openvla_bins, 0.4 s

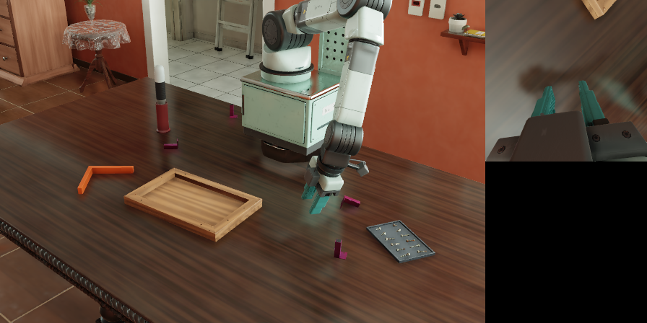R 176 104 1491, -25 71 66, -31 -71 64, 40. Camera 815, 0 -89 -46

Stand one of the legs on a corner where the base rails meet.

168 121 135 116 136 182 108
